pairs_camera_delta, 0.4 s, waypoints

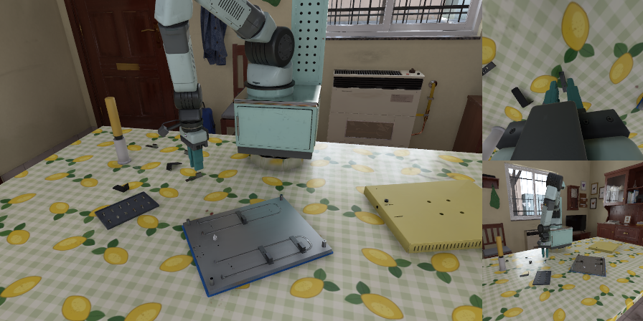R -142 12 1008, 4 89 46, 55 37 -75, 20. Camera 1282, -4 -88 -46

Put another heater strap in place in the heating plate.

position x=+3 y=+25 z=+15 rotation rx=+0.1 ry=+0.1 rz=+0.2
